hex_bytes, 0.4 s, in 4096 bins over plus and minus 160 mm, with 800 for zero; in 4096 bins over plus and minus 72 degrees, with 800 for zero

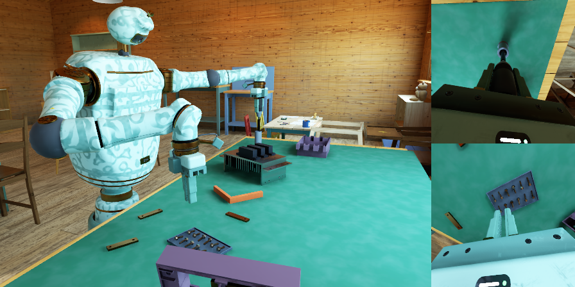R -69 323 759, 5 100 1, 53 -2 -85, 9. L 238 229 1751, 0 100 0, 63 0 78, 37. Base. Camera 445, 0 23 97, 100 1 0

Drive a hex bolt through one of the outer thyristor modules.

8D18A4B018317BC683E9E7346306467FE80086BC07800800800
